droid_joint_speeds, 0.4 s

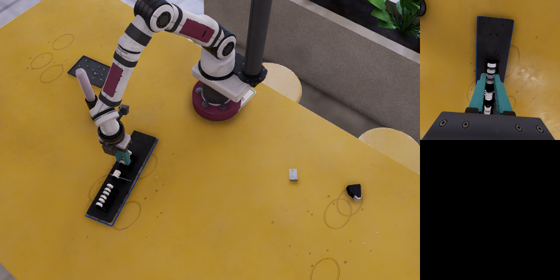R joints 9 37 108 -11 42 -37, 385 -61 821, -1 0 -100, -29 96 1, 18. Camera 673 495 1875, -41 -32 -85, -62 79 0

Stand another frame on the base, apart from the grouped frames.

[-0.01, -0.02, 0.03, 0.00, -0.01, 0.01, 1.00]
